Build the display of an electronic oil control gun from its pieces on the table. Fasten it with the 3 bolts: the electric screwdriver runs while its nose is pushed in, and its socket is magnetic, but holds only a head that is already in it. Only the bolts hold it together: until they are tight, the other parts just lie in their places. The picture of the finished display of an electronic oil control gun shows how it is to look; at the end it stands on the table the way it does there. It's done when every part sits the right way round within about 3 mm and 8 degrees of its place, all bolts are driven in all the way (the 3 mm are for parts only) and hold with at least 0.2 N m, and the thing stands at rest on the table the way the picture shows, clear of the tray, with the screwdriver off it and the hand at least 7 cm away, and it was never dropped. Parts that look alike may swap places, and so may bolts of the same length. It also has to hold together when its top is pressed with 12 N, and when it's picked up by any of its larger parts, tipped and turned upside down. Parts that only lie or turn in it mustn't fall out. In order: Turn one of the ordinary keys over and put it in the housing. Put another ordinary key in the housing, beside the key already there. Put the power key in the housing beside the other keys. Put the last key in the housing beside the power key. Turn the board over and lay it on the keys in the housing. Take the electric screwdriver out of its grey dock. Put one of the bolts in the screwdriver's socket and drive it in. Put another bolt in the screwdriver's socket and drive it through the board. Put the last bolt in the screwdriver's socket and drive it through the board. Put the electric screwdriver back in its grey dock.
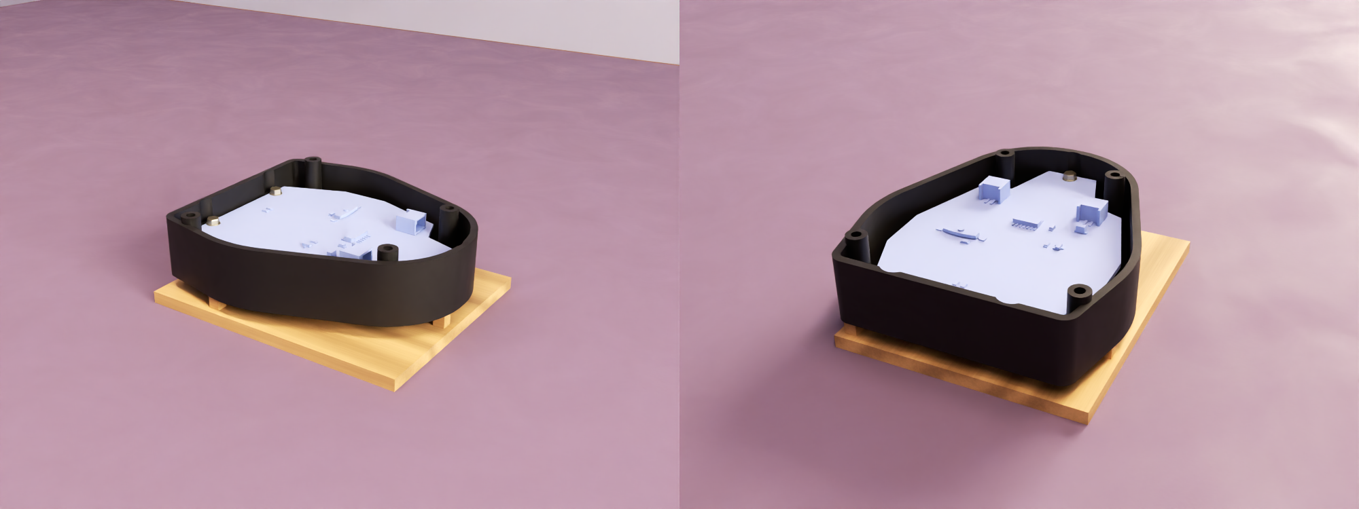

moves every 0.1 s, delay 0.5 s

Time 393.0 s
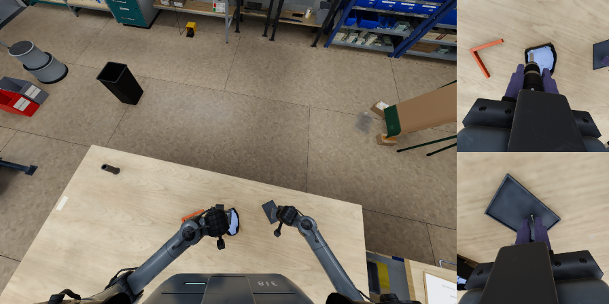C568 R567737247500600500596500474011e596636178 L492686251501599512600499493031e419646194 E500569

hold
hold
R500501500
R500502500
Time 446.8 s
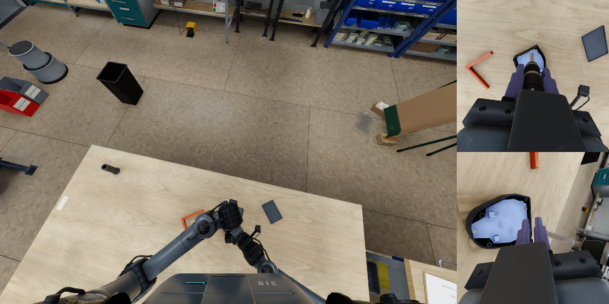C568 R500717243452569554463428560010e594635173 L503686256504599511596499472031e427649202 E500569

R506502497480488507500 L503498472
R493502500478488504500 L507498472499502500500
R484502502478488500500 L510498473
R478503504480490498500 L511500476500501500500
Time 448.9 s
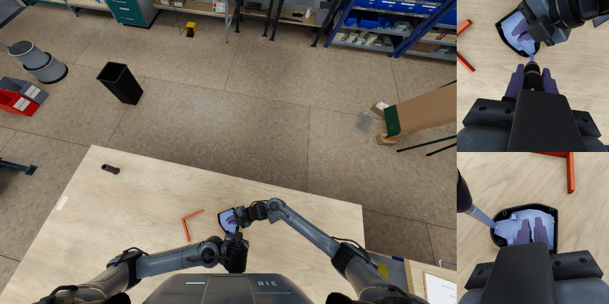C568 R500725240431569478448474582010e598641214 L508693226504599511594500466031e418647209 E500569

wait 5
R500501500
R500502500 L500500500
R500504500 L500501500
R500505500 L500502500
R500506500 L500503500
R500507500 L500504500
R500506500 L500505500
R500504500 L500505499
R500503500 L500504499
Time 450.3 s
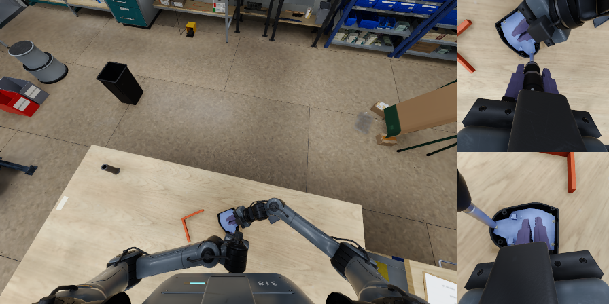C568 R500726240431569478448474582010e598642214 L508693226504599511594500466031e418647209 E500569

R500502500 L500503500
L500502501
R501501500
L500500500
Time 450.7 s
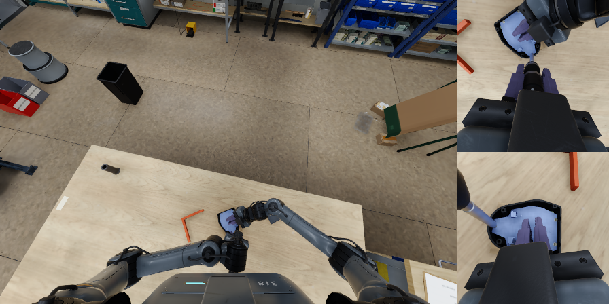C568 R500729240431569478448474582010e597642215 L508695226504599511594500466031e418647210 E500569

hold
hold
hold
hold
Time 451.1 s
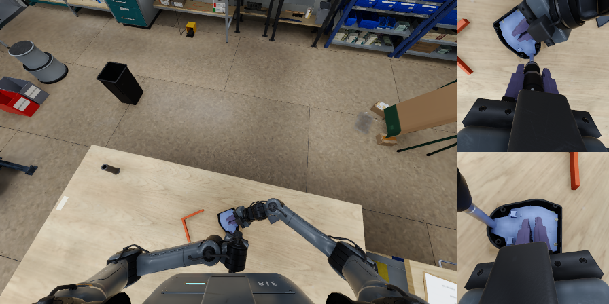C568 R500730240431569478448474582010e596642215 L508697226504599511594500466031e417647211 E500569

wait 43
L501500500
L501501500
hold
L500501500
hold
hold
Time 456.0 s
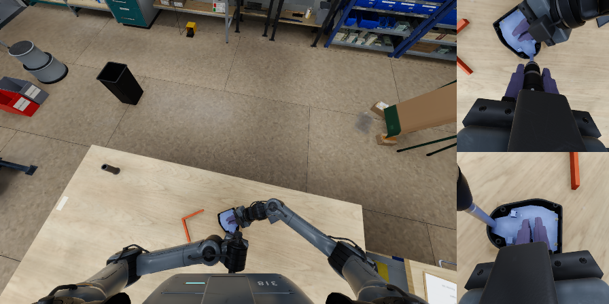C568 R500730240431569478448474582010e596642215 L508697226504599511594500466031e417647211 E500569

hold
L500500499
hold
hold
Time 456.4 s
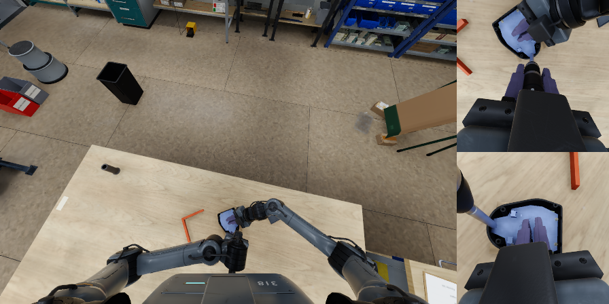C568 R500730240431569478448474582010e596642215 L508698226504599511594499466031e417647212 E500569

hold
hold
hold
hold
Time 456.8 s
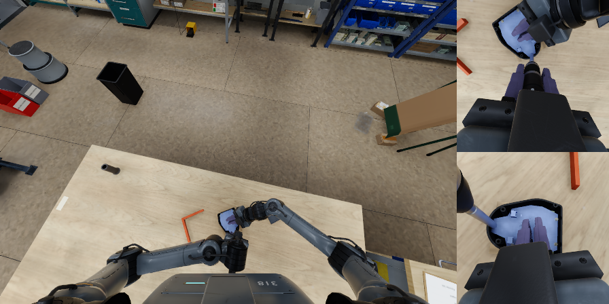C568 R500730240431569478448474582010e596642215 L508698226504599511594500466031e417647212 E500569

hold
hold
hold
hold
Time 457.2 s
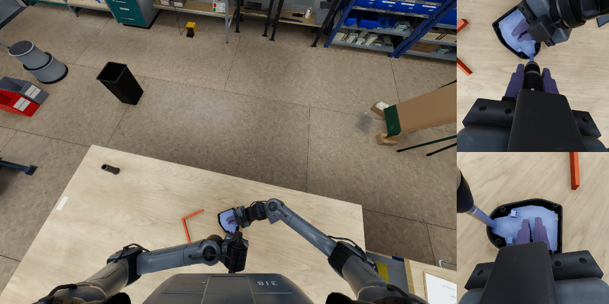C568 R500730240431569478448474582010e596642215 L508698226504599511594499467031e417647212 E500569

hold
hold
hold
hold
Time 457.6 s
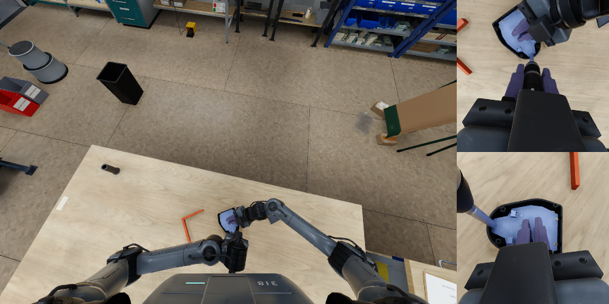C568 R500730240431569478448474582010e596642215 L508698226504599511594500466031e417647212 E500569

hold
hold
hold
hold
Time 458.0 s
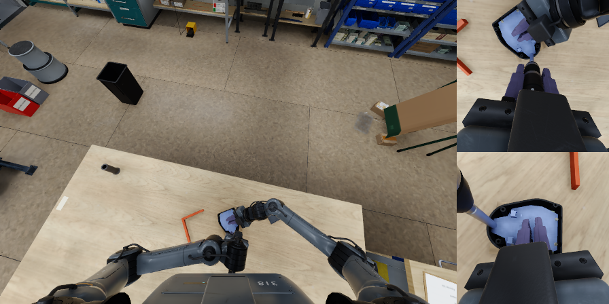C568 R500730240431569478448474582010e596642215 L508698226504599511594499467031e417647212 E500569

hold
hold
hold
hold
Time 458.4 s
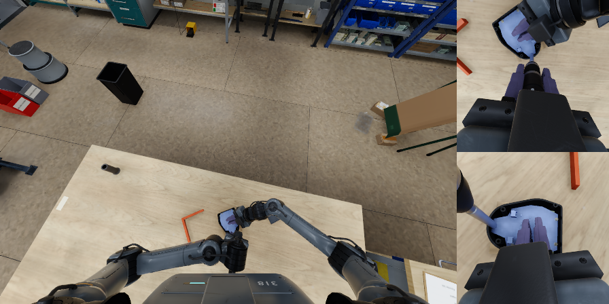C568 R500730240431569478448474582010e596642215 L508698226504599511594500466031e417647212 E500569

hold
hold
hold
hold
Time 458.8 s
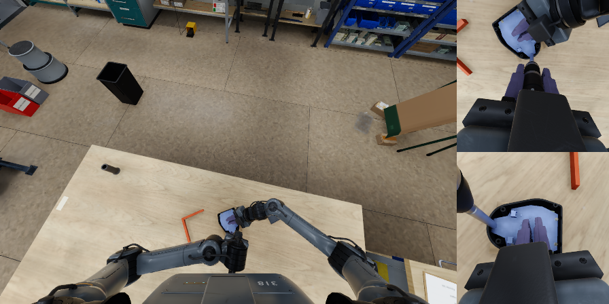C568 R500730240431569478448474582010e596642215 L508698226504599511594499467031e417647212 E500569

hold
hold
hold
hold
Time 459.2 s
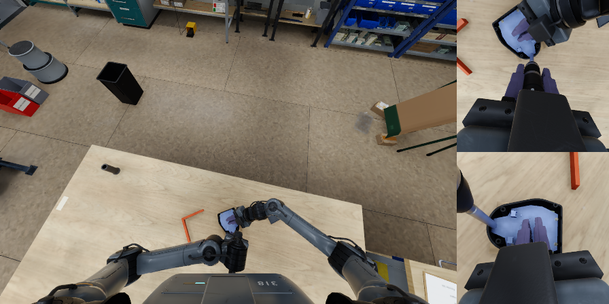C568 R500730240431569478448474582010e596642215 L508698226504599511594500467031e417647212 E500569

hold
L500500500500500500500
L500500500
R500501500
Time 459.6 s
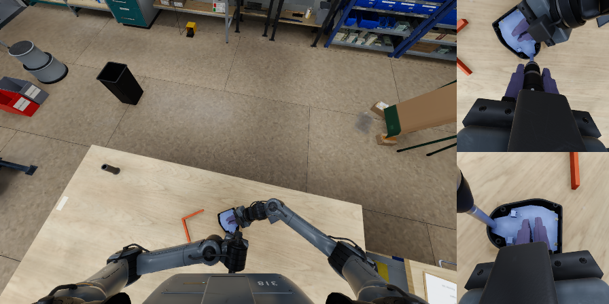C568 R500730240431569478448474582010e596642215 L508698226504599511594499467031e417647212 E500569

hold
R500502500
R500503500
L500501499
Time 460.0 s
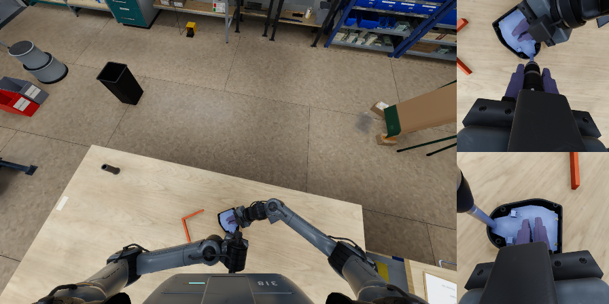C568 R500730240431569478448474582010e596642215 L508698226505599511594499466031e417647212 E500569

R500504500 L500502500
L500503500
hold
L500503500
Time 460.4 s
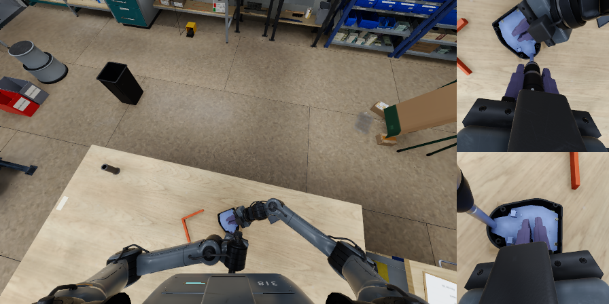C568 R500730240431569478448474582010e596642215 L508698226504599511594500467031e417647211 E500569

L500504500
L500504499
L500504500
L500504499
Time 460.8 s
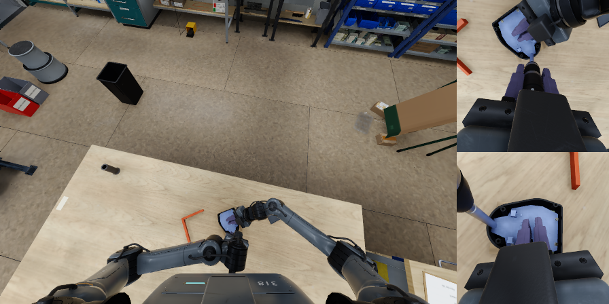C568 R500730240431569478448474582010e596642215 L508698226504599511594500466031e417647212 E500569

L500504500
L500504500
L500504500
hold
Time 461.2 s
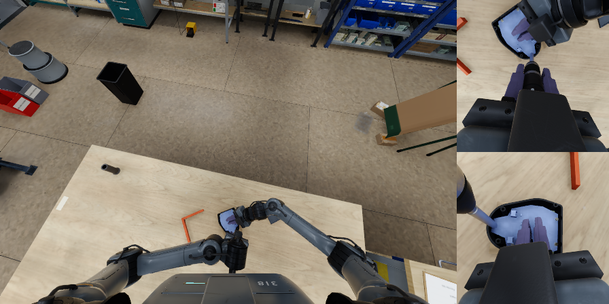C568 R500730240431569478448475582010e596642215 L508699226504599511594500467031e417647211 E500569

hold
hold
hold
hold
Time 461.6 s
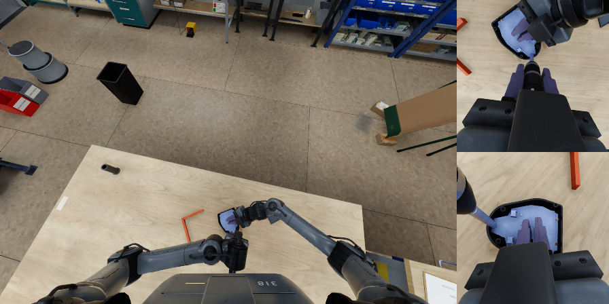C568 R500730240431569478448475582010e596642215 L508699226504599511594500467031e417647212 E500569

hold
hold
hold
hold
hold
